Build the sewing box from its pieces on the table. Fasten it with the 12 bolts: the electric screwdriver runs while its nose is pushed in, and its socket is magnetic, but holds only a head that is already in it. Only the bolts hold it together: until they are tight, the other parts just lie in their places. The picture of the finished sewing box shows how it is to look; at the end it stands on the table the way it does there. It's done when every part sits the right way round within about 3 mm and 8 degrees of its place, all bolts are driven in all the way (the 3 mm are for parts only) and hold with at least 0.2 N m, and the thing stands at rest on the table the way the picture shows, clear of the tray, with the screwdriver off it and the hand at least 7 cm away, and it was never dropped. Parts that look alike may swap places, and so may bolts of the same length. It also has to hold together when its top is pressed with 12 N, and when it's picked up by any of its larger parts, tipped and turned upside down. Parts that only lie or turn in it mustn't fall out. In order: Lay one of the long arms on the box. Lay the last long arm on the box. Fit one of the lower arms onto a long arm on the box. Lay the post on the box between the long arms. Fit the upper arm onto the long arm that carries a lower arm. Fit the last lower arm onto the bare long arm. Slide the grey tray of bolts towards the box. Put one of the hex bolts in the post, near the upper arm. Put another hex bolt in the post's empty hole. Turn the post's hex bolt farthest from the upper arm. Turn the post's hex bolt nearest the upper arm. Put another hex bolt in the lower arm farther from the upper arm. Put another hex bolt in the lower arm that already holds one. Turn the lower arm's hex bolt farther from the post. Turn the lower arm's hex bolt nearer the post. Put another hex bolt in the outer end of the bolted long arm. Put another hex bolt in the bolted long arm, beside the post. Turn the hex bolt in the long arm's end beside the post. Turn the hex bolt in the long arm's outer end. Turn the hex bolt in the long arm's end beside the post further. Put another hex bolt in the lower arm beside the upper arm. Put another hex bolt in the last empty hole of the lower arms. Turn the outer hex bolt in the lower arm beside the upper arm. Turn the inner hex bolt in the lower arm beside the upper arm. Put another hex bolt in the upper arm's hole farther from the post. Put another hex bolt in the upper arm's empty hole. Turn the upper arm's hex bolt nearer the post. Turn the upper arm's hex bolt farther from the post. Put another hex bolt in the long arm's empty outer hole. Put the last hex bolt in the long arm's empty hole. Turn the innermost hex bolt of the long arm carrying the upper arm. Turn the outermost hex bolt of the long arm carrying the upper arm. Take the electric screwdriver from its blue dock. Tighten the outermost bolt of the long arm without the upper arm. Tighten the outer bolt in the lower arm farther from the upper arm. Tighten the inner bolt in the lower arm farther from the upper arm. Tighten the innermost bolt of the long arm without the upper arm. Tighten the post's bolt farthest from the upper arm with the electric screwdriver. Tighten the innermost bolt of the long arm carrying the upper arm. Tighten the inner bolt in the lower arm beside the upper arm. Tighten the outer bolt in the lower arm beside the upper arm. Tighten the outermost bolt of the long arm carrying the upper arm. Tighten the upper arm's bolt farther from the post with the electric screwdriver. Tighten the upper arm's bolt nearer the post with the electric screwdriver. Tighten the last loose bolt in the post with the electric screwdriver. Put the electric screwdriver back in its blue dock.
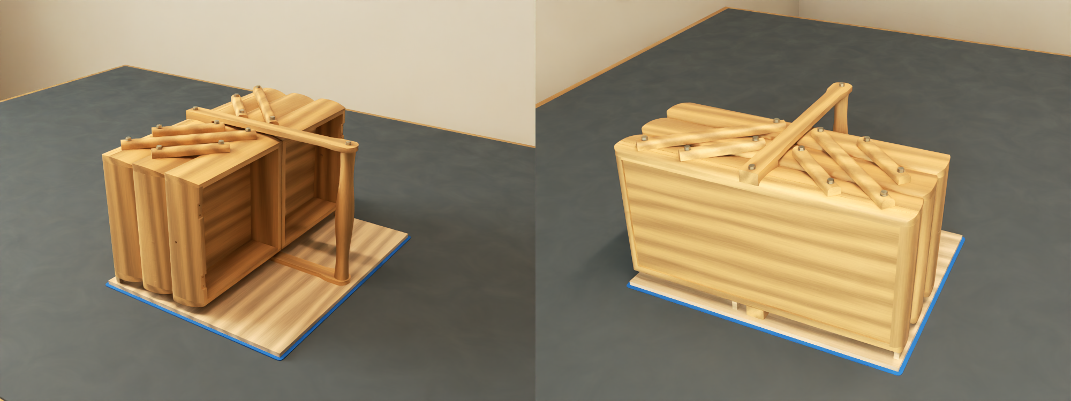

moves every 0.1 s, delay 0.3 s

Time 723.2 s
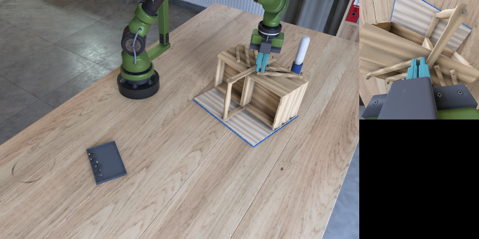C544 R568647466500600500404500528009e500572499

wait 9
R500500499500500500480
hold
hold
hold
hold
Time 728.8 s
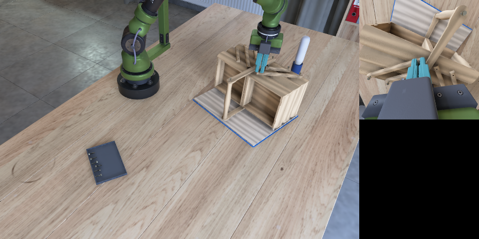C544 R568647465500600500404500528006e500572499

R501502502
R502502503
hold
R503502504
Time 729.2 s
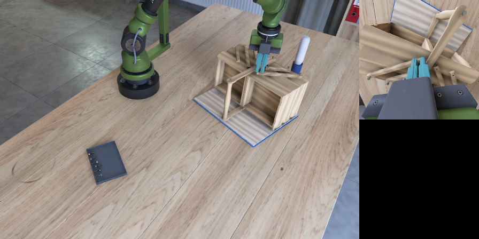C544 R568647465500600500404500529006e500572499

R505502505
hold
R503502504
R501502504
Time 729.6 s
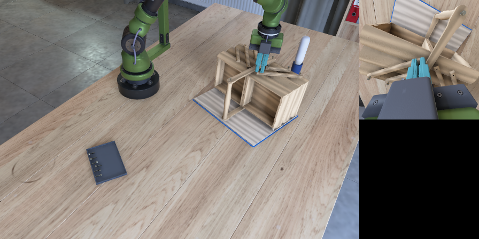C544 R568647465500600499404500529006e500572499

R500502503
R500503502
hold
R500504502
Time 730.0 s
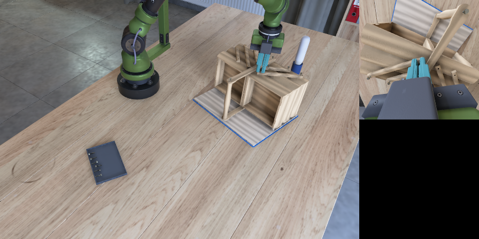C544 R569647466500600499404500528006e500573499

R500504501
R500503501
hold
R500502501
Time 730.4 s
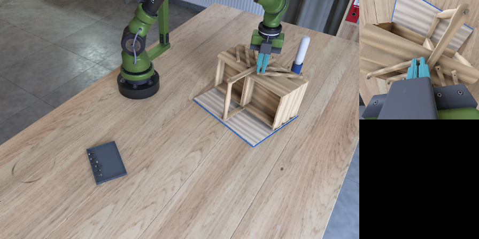C544 R569647466500600499404500528006e500573499

hold
R499502500
hold
R499503500
hold
R500503499
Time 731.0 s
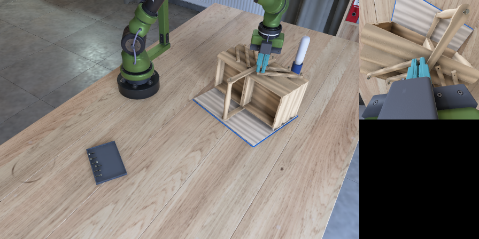C544 R569647466500600500404500528006e500573499

R500502499
hold
R500502497
hold
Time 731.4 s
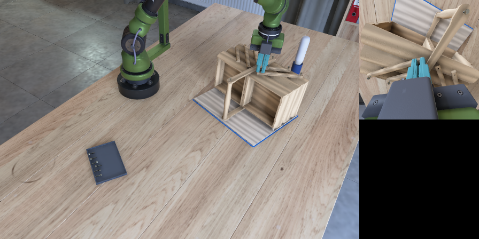C544 R569647465500600500404500528006e500573499

R500503496
R499502495
R499502494
R498502494
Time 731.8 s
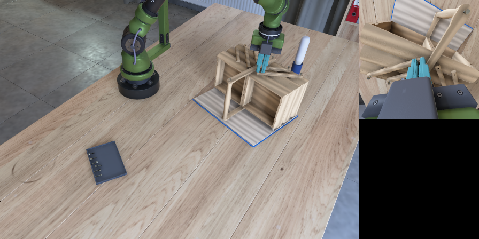C544 R569647465500600501404500528006e501573498

R498502496
R498501498499501501500
R499500502
R500499502
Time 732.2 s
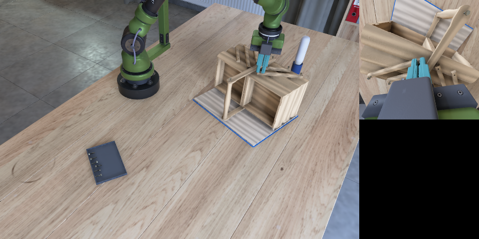C544 R569647465501600501404500528006e500573498

R500500501
R500502500
R500503500
hold
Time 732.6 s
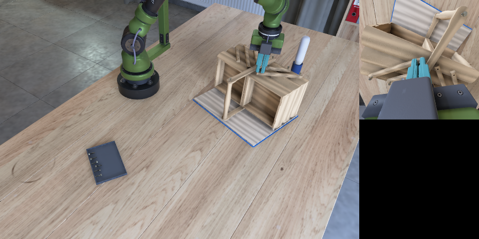C544 R568647465500600501404499529006e500573498

hold
R502502503
hold
hold
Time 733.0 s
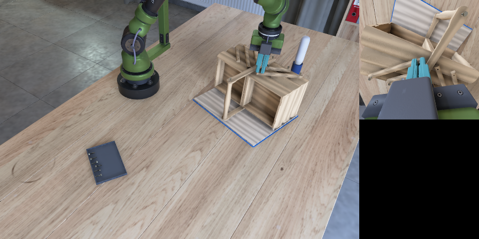C544 R568647465500600501404500529006e500573498

R500502499
hold
R500503499
hold
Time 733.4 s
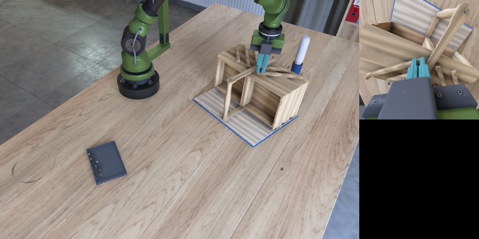C544 R569647466500600501404499529006e501573499

hold
R499502499
hold
R499501499
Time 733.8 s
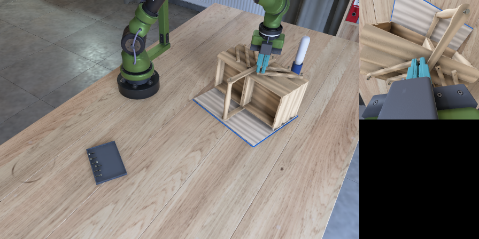C544 R569647465500600501404499529006e501573498

R499502498
R498502497
R497502497
R496502497
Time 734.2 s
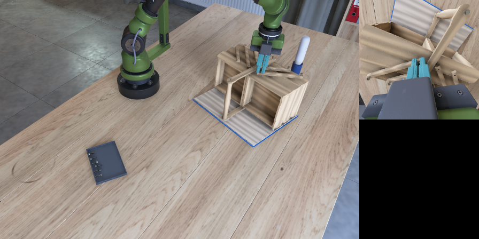C544 R569648465500600501404500529006e501573498

R496502496
R496502495
R496502495
hold
